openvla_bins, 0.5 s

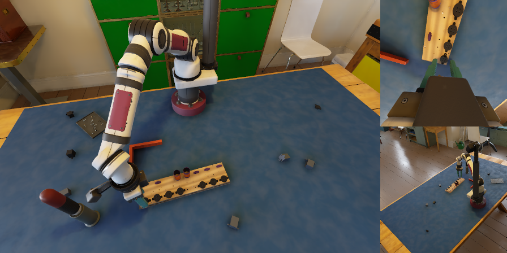R -148 223 551, 5 63 77, 42 69 -59, 32. Camera 614, -3 -64 -77

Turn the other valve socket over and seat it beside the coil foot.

149 130 117 127 134 133 153
